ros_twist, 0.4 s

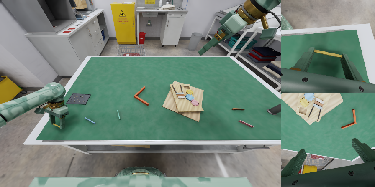R 567 -292 402, 33 28 -90, -64 76 0, 110. L 373 487 43, -53 20 -82, 34 94 1, 64. Base. Head 0 50. Camera 155 0 579, 65 0 -76, 0 -100 0

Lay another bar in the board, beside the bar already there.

right_twist: {linear: {x: 0.000, y: 0.000, z: 0.000}, angular: {x: 0.00, y: 0.00, z: 0.00}}
right_gripper: {position: 0.110}
left_twist: {linear: {x: 0.003, y: -0.001, z: 0.099}, angular: {x: 0.00, y: 0.00, z: -0.01}}
left_gripper: {position: 0.054}
cmd_vel: {linear: {x: 0.000, y: 0.000}, angular: {z: 0.000}}
head: {pan: 0.00, tilt: 0.00}
